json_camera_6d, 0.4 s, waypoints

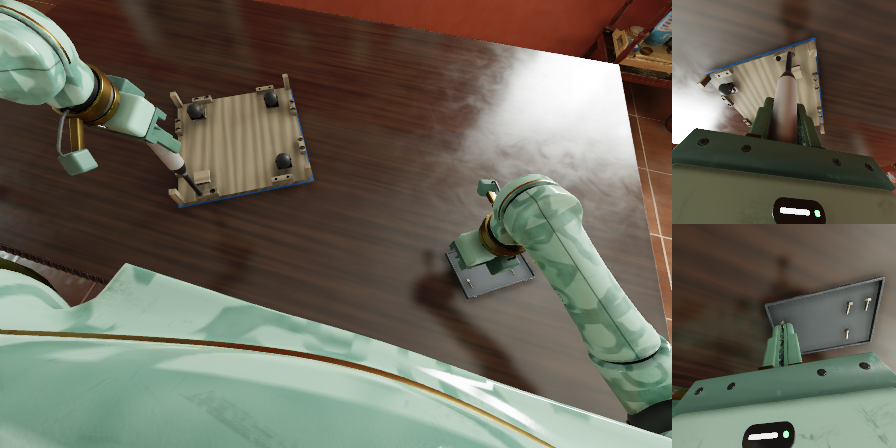R 250 74 553, 0 43 90, 96 -26 12, 3. L -294 -138 492, 9 14 99, -96 -26 13, 30. Base. Camera 1321, 0 -44 -90
{"right": {"position": [0.250, 0.074, 0.553], "rotation": [-0.286, -0.863, 0.416, 0.958, -0.258, 0.122], "gripper": 0.003}, "left": {"position": [-0.294, -0.138, 0.492], "rotation": [-0.274, 0.955, -0.113, -0.957, -0.259, 0.130], "gripper": 0.030}, "base": [0.000, 0.000, 0.000]}

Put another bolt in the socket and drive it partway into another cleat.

{"right": {"position": [0.250, 0.074, 0.553], "rotation": [-0.281, -0.863, 0.419, 0.960, -0.251, 0.127], "gripper": 0.005}, "left": {"position": [-0.293, -0.138, 0.491], "rotation": [-0.279, 0.953, -0.118, -0.956, -0.264, 0.129], "gripper": 0.000}, "base": [0.000, -0.001, 0.000]}
